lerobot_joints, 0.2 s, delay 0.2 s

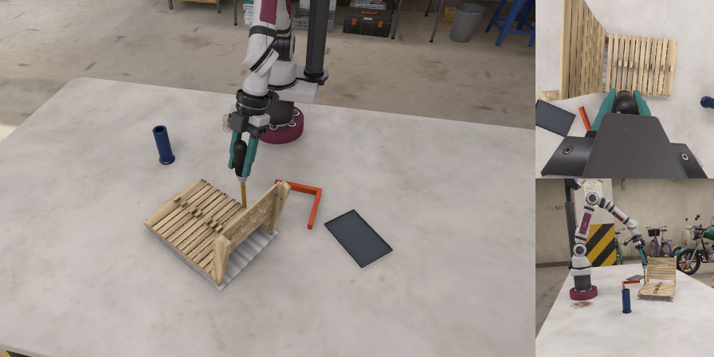R joints -5 13 117 -28 40 35, 400 -9 186, 29 -15 -95, -46 -89 0, 31. Camera 993 191 765, -69 -16 -70, -22 98 -1
{"j1.pos": -4.7, "j2.pos": 13.2, "j3.pos": 117.5, "j4.pos": -28.0, "j5.pos": 39.5, "j6.pos": 35.5, "grip.pos": 39}

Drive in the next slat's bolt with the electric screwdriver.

{"j1.pos": -4.7, "j2.pos": 14.0, "j3.pos": 118.0, "j4.pos": -28.1, "j5.pos": 38.3, "j6.pos": 36.5, "grip.pos": 0}
